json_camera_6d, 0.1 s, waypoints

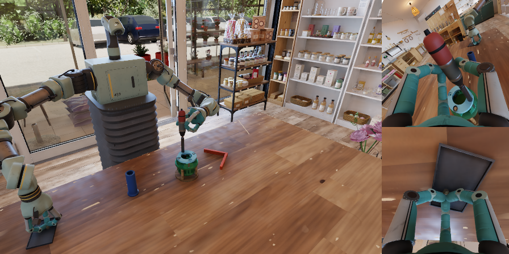R -522 361 831, 6 87 49, -100 7 0, 0, tips 0 -8 132, 7 5 132, -5 3 131. L -30 -9 1008, -56 40 -73, -83 -26 49, 20, tips 0 29 147, 6 -11 139, -4 -12 139. Base. Camera 1460, -1 -89 -46
{"right": {"position": [-0.522, 0.361, 0.831], "rotation": [0.034, 0.489, -0.872, -0.998, 0.069, 0.000], "gripper": 0.000, "thumb": [0.000, -0.008, 0.132], "index": [0.007, 0.005, 0.132], "middle": [-0.005, 0.003, 0.131]}, "left": {"position": [-0.030, -0.009, 1.008], "rotation": [-0.010, -0.880, -0.476, -0.830, -0.258, 0.494], "gripper": 0.020, "thumb": [0.000, 0.029, 0.147], "index": [0.006, -0.011, 0.139], "middle": [-0.004, -0.012, 0.139]}, "base": [0.000, 0.000, 0.000]}

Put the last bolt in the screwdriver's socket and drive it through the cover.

{"right": {"position": [-0.523, 0.353, 0.826], "rotation": [0.025, 0.488, -0.873, -0.998, 0.065, 0.008], "gripper": 0.000, "thumb": [0.000, 0.000, 0.127], "index": [-0.004, -0.002, 0.123], "middle": [0.006, -0.002, 0.122]}, "left": {"position": [-0.030, -0.007, 1.009], "rotation": [-0.016, -0.877, -0.480, -0.825, -0.260, 0.502], "gripper": 0.005, "thumb": [0.000, 0.001, 0.133], "index": [-0.007, 0.003, 0.127], "middle": [0.005, 0.001, 0.131]}, "base": [0.000, 0.000, 0.000]}
